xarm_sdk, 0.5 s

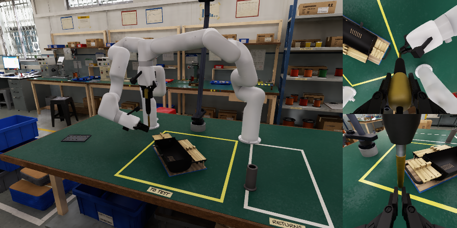R 287 -243 83, -29 86 -42, 95 31 -1, 7. L 280 -216 290, 0 0 -100, -32 -95 0, 35. Camera 1280 342 530, -88 -37 -30, -38 92 -2
right.set_servo_cartesian([286.6, -242.9, 83.5, -178.9, -65.1, 107.2])
right.set_gripper_position(70)
left.set_servo_cartesian([280.0, -216.0, 290.3, 179.8, 0.2, -18.5])
left.set_gripper_position(332)

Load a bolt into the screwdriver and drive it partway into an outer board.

right.set_servo_cartesian([289.0, -252.7, 85.6, -179.1, -65.0, 107.5])
right.set_gripper_position(115)
left.set_servo_cartesian([279.9, -215.0, 300.6, 179.9, 0.1, -18.5])
left.set_gripper_position(0)
